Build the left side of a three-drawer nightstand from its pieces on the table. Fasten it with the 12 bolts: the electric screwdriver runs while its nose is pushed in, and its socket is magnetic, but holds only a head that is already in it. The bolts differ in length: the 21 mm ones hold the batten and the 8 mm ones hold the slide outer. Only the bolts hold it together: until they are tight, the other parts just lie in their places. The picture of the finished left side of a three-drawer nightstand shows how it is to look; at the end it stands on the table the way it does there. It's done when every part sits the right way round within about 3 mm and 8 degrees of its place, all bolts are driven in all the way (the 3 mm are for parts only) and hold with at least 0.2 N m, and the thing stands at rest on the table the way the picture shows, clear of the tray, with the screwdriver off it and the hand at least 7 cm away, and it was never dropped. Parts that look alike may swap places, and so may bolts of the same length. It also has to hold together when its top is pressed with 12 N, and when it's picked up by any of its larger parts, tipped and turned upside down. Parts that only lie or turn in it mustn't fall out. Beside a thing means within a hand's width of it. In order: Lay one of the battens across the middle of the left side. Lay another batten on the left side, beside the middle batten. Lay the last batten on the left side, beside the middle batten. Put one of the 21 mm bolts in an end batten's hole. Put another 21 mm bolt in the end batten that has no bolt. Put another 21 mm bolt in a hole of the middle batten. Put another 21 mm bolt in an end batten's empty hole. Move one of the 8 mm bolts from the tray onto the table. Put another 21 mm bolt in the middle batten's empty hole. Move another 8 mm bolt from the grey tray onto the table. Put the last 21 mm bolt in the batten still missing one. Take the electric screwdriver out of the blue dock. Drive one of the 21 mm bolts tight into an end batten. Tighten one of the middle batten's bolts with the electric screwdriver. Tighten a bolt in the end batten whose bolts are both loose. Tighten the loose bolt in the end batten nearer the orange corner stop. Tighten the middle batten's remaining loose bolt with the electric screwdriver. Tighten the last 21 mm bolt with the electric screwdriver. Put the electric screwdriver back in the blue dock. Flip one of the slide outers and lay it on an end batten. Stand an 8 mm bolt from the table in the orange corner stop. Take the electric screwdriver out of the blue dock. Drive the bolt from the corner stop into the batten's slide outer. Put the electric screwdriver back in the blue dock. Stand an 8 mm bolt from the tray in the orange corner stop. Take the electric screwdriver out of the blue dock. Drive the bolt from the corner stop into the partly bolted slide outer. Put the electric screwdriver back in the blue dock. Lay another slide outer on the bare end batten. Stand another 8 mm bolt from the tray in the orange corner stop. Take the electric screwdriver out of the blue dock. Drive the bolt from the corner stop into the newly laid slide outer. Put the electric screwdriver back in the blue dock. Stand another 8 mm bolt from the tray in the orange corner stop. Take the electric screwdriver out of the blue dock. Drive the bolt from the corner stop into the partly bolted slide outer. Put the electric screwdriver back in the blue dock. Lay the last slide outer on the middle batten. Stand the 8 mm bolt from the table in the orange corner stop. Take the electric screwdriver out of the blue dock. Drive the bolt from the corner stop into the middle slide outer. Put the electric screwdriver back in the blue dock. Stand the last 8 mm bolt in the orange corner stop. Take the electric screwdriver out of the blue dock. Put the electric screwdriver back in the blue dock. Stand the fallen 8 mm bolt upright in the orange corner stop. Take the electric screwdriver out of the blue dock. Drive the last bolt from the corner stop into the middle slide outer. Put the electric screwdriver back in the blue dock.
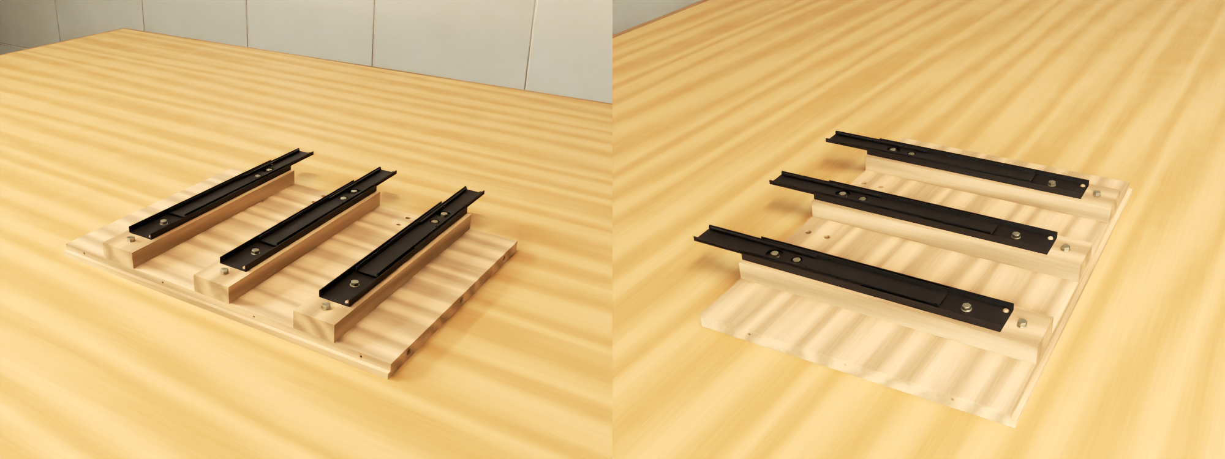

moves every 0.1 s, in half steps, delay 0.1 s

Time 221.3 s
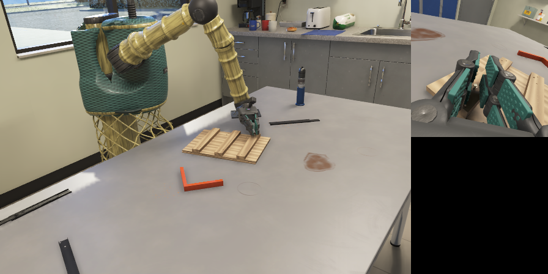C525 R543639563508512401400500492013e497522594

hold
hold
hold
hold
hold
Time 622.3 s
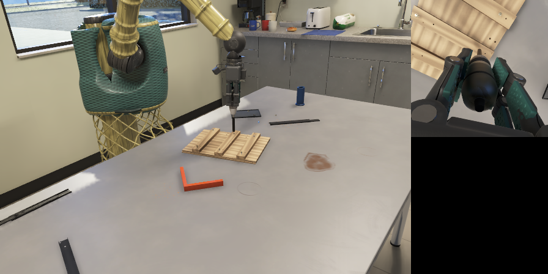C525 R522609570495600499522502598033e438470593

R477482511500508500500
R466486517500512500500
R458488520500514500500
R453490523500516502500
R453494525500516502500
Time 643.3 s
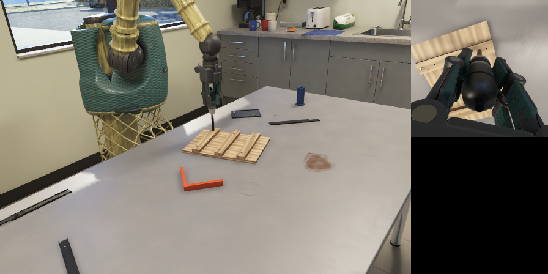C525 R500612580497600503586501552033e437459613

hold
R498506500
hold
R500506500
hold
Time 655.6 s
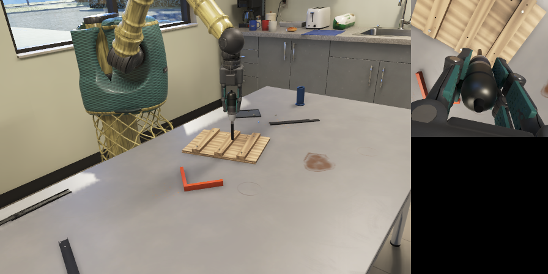C525 R519604530499600505597503475033e457474600

R525518452498526498500
R519514465498520500500
R513512476500514500500
R508508487500510498500
R501502496
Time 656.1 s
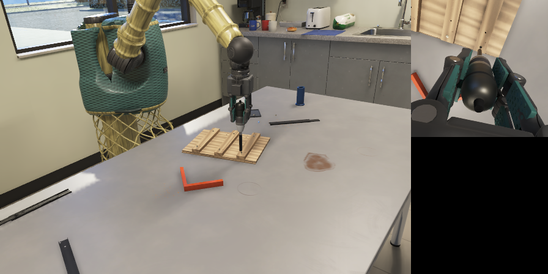C525 R524609520500600505591502458033e464482596

hold
hold
hold
hold
hold
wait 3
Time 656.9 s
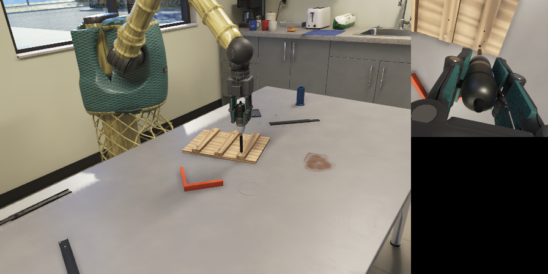C525 R524609520500600504591502458033e464482596

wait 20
R500498502
R501500506
R501500510
R502500512500502500500
R501498510
hold
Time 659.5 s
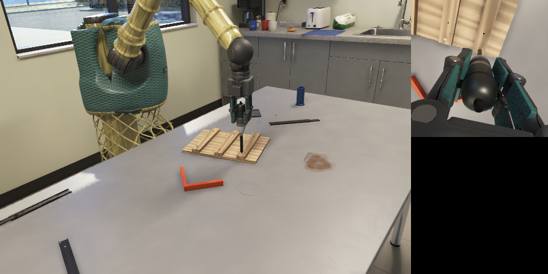C525 R525610522500600504590502457033e464482596

hold
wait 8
R498498502
R499498504
R499498504502498500500
hold
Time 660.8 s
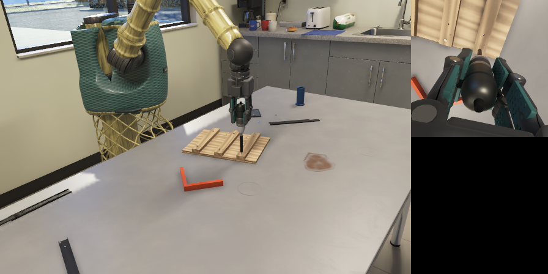C525 R525610522500600505591502458033e464482596

R500500502500500500500
R500500502
R500500502
R498500502
hold
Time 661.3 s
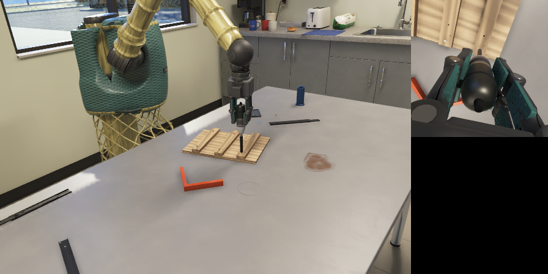C525 R525610522500600505591502458033e464482596

R500496502
R500496500
hold
hold
hold
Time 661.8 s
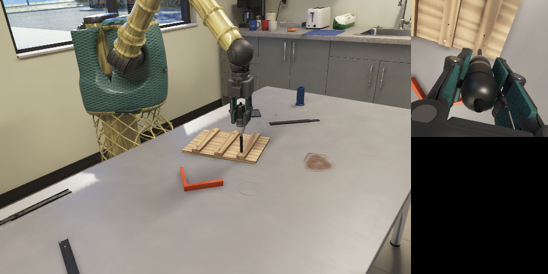C525 R525610522500600505591502458033e464482596

hold
hold
hold
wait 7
R498498502500498500500
R500498502500488500500
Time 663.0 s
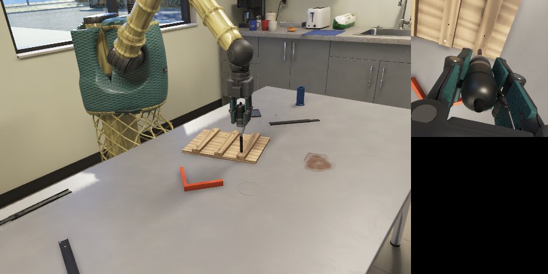C525 R525610522500600505591502458033e464482596

R500500502500478500500
R498500502500474500500
R499500504500474500500
R498502502500474500500
R498502502500474500500
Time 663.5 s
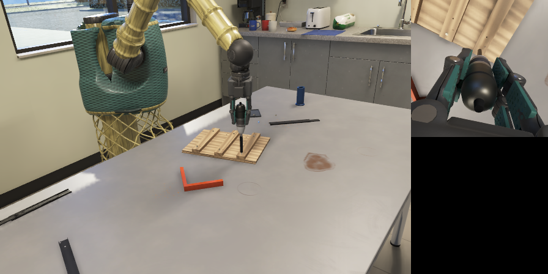C525 R524611523500600504598501480033e461482593

R496500501502476502500
R498496500500476502500
R498498500500474500500
R498496500500474500500
R500496498500474502500
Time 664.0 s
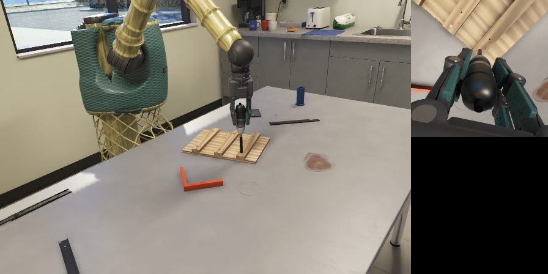C525 R524611522499600504600501505033e457482589

R500496500500478502500
R500496502500488500500
R498496502498496500500
hold
hold
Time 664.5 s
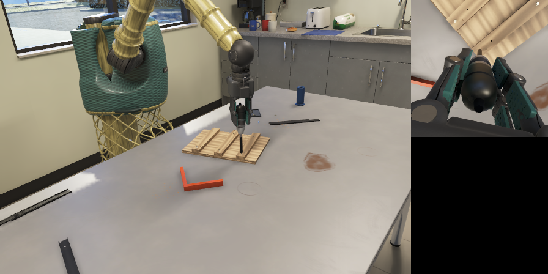C525 R524611522498600504599501516033e456482588

R500498500
hold
hold
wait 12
R498498502
R498500502
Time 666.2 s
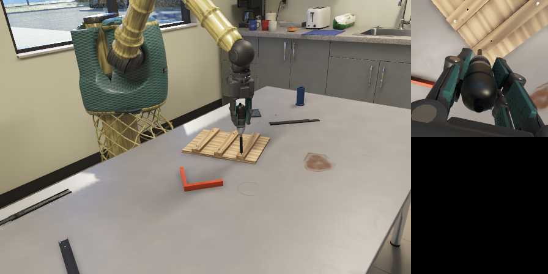C525 R524611522498600505599501515033e456482588

hold
R498502502
R498504500
hold
R500504500
R500506500
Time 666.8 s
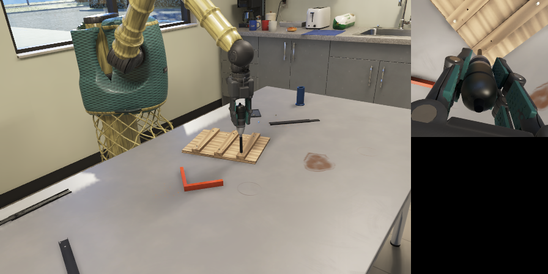C525 R524611522499600504599501515033e456482588

hold
R498506500
hold
hold
hold
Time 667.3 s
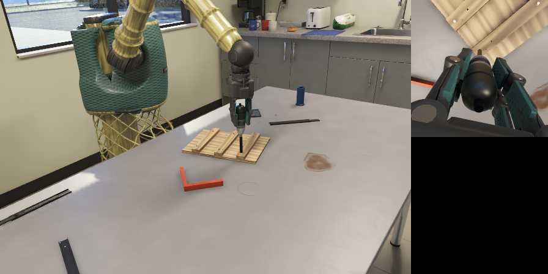C525 R524611522498600504599501515033e456482587

R500506502
hold
R500504500
hold
hold
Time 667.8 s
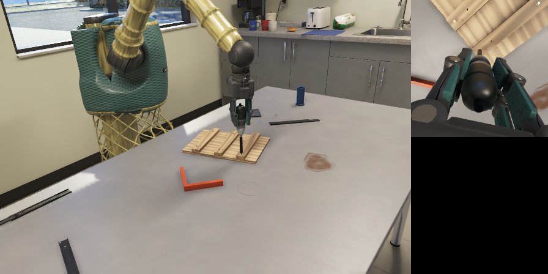C525 R524611522498600504599501515033e457482588

R500504502
hold
R498504502
R498506500
hold
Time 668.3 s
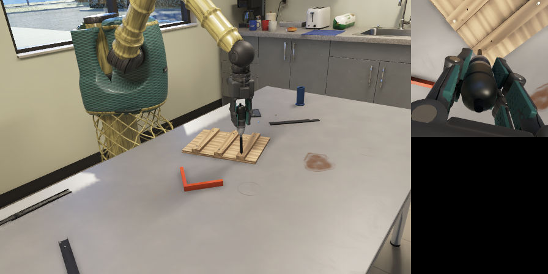C525 R524612522498600504599501515033e457482588

R500506500
hold
R498506500
R498506500
hold
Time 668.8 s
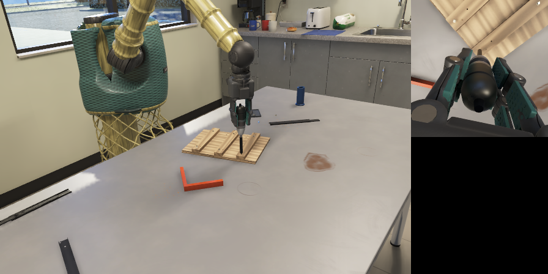C525 R524612522498600504599501515033e456482587

R500506500
R500506498
hold
R500506500
hold
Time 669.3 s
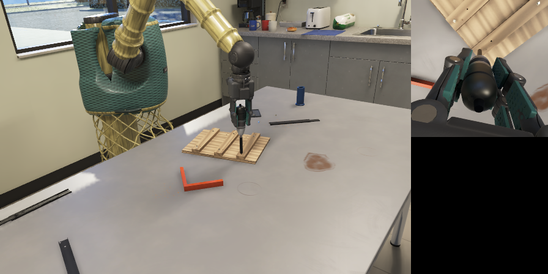C525 R524612522498600505599501515033e457483587

R500506502
hold
R498506500
hold
hold
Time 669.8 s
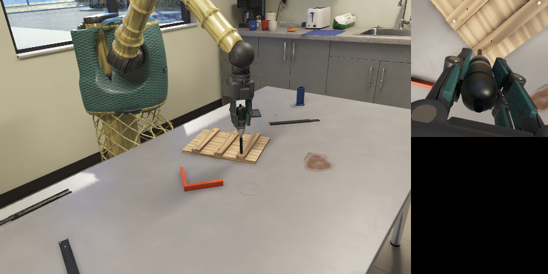C525 R524612522498600504599501515033e457483587

hold
hold
hold
hold
hold
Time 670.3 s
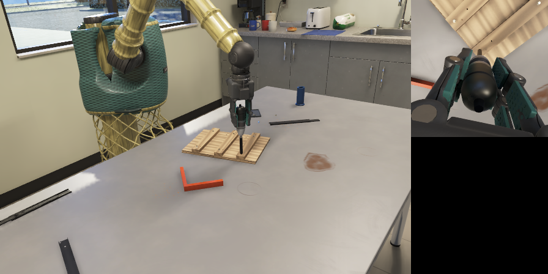C525 R524612522498600504599501515033e457483587

hold
hold
R498506502
hold
hold
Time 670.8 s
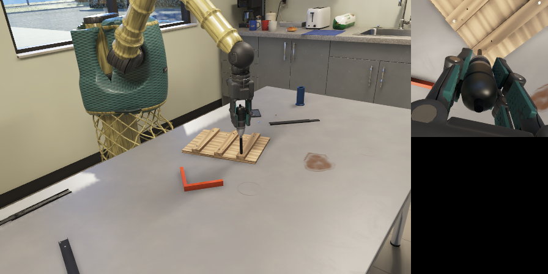C525 R524612522498600504599501515033e457483587

R500506500
R498508500
R498506500
hold
hold
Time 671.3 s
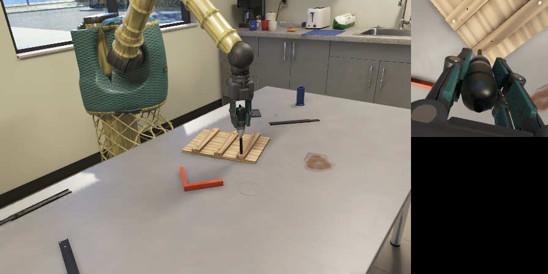C525 R524613522499600504599501515033e457483587

R498506500
hold
R498506502
hold
hold
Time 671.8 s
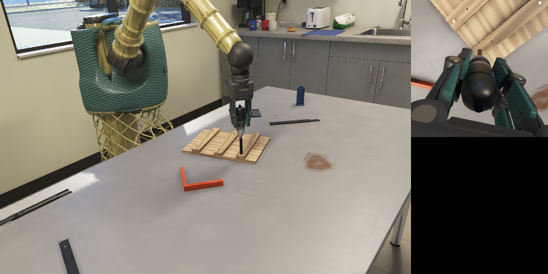C525 R524613522499600504599500515033e456482587

R500506500
hold
hold
hold
hold
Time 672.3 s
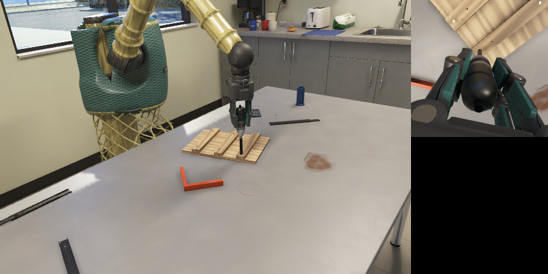C525 R524613522498600504599501516033e457483587

hold
hold
hold
hold
hold
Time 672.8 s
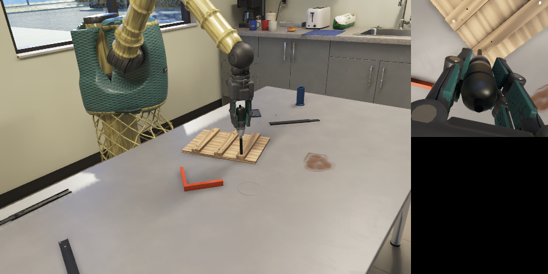C525 R524613522499600504599501516033e457483587

hold
hold
hold
hold
hold
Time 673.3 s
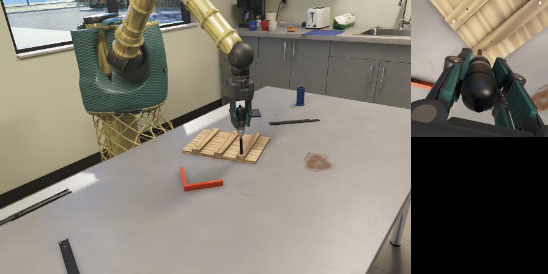C525 R524613522499600504599501515033e457483587

hold
hold
hold
hold
hold
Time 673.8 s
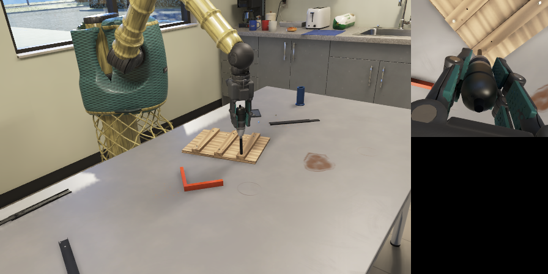C525 R524613522499600504599501515033e457483587

hold
hold
hold
hold
R500504500500498502500
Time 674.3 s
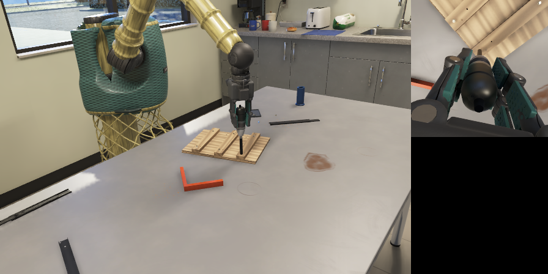C525 R524613522499600504599501515033e457483587

R500500500500494502500
R500500500500494502500
R498500500
R498496500
R498492500
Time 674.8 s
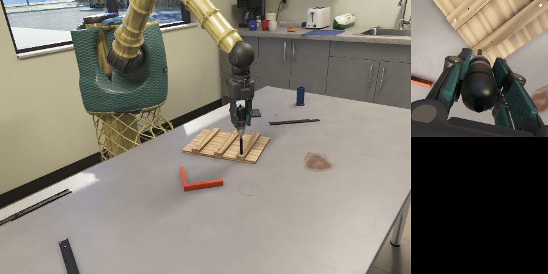C525 R524612522498600504598501519033e456483587

R498488500
R498484502
R499484504
hold
hold
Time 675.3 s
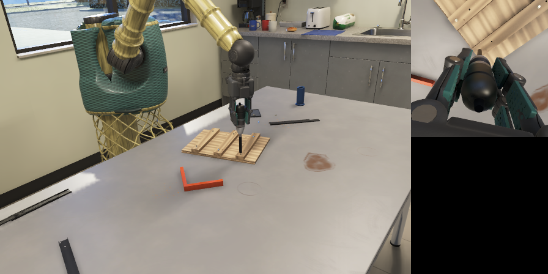C525 R524610522497600504598502519033e456482588

hold
hold
hold
hold
hold
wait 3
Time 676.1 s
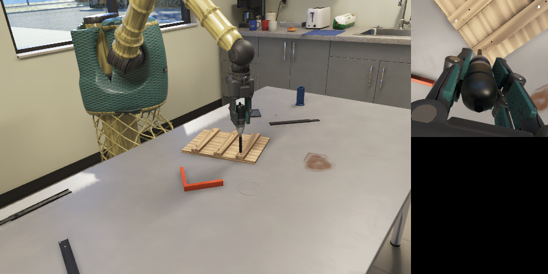C525 R524611522497600504598502519033e456482588

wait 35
R498492502500502498500
R496486503500504498500
R487480506500512500500
R477478509500520502500
R466482515500530502500
R454488519500538500500
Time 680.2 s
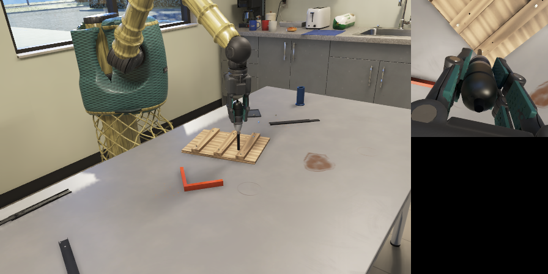C525 R520607523498600505600502507033e454478592

R446492518498542500500
R446494518498544502500
R450500519500540502500e492482525
R458506516500534502500
R467510511500526502500
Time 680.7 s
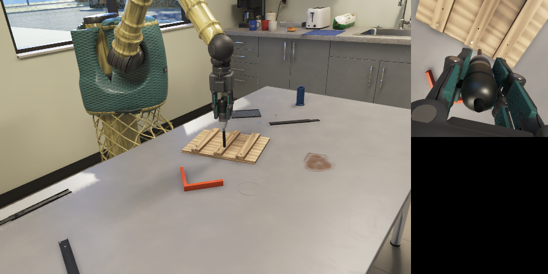C525 R506607528499600504595502468033e451472600

R483508509500516500500
R491504505500508500500
hold
hold
hold
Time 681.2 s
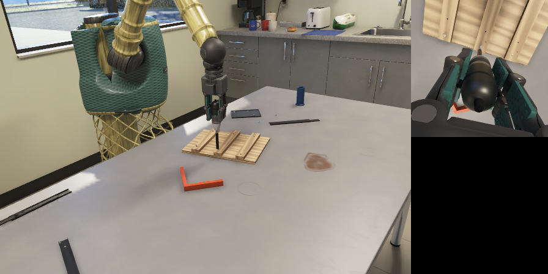C525 R503609530500600504591502458033e452471601

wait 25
R500498502
R501500506
R502500512
R502498514500500498500
R501498510
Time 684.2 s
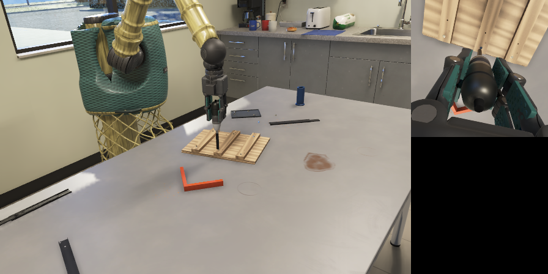C525 R503609531500600505591502458033e452471602

hold
R500498502
R500498502
hold
hold
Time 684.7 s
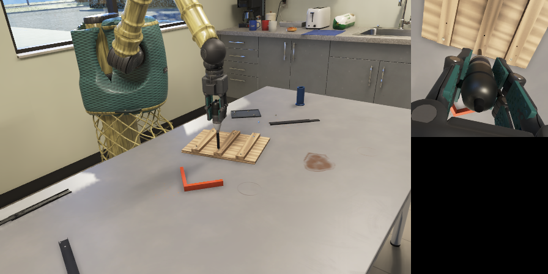C525 R503610532501600504591501458033e452471602

hold
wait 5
R502498500
hold
R500500500
R498500502
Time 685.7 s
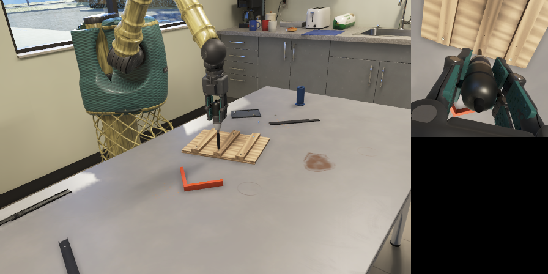C525 R503610532500600505591501458033e452471602

R498500502
hold
R500500502
R500502502
R500498502
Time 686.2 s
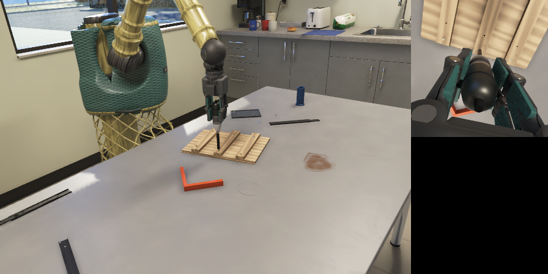C525 R503610532500600504591501458033e452471602

hold
hold
hold
hold
hold
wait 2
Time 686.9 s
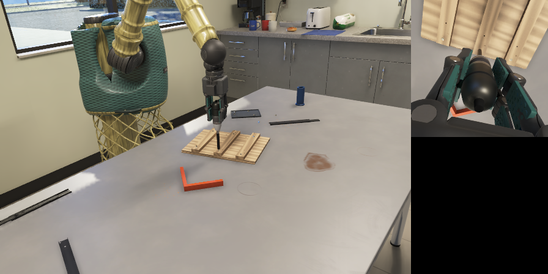C525 R503610532501600504591501458033e452471602

hold
hold
hold
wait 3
R500498500500492500500
R500498500500482500500
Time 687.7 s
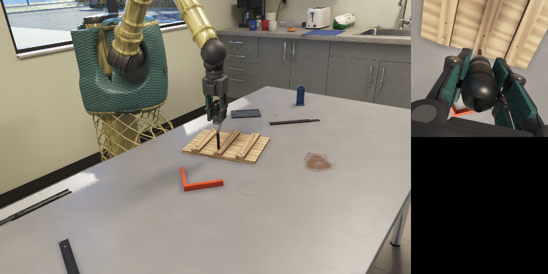C525 R503610532500600505592501460033e452471601

R500498500500476500500
R500496502500474500500
R500496502500474500500
R498498500500474500500
R498498500500474500500
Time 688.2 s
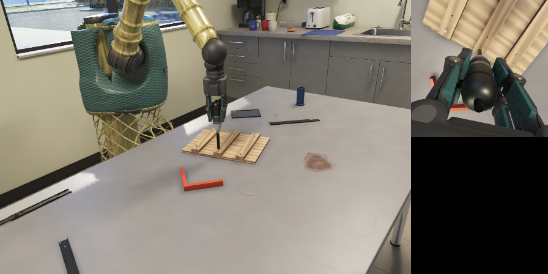C525 R503610532499600505598502481033e449471599

R500498500500476500500
R500498500500476500500
R500498500500474500500
R500498502500474500500
R502498502500476500500
